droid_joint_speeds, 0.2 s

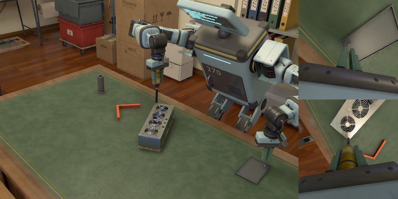R joints 139 38 -92 109 -74 92 -13, 471 -144 203, 0 3 -100, 100 -9 0, 32. L joints 87 84 -62 112 84 -85 -106, 419 464 40, 0 0 -100, 72 -69 0, 8. Torso joints 332. Base. Camera 1552 898 918, -61 -63 -48, -72 69 2

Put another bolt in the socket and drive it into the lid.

[0.00, 0.00, 0.00, 0.00, 0.00, 0.00, 0.00, 1.00, 0.00, 0.00, 0.00, 0.00, 0.00, 0.00, 0.00, 0.84, 0.000, 0.000, 0.000, 0.00]
